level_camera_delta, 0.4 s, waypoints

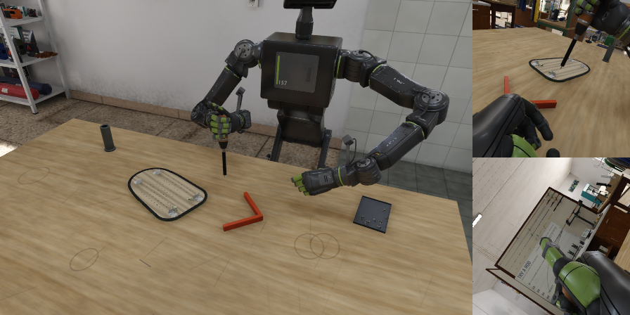R -25 434 865, 28 -28 -92, -96 -14 -25, 0, tips 66 95 80, 21 34 70, 5 30 61, -11 29 64, -29 44 74. L 211 645 878, -34 64 69, 92 7 39, 3, tips 18 -34 106, 18 -60 108, 6 -43 74, -10 -40 66, -21 -39 60. Base. Camera 728, 0 54 84, 100 0 0

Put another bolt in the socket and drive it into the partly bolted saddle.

R394530461516505500500t498501501i500500497m500502497r500503497l500500498 L500500500500500500499t500499500i500500500m500500500r500500500l500500499 B500500500
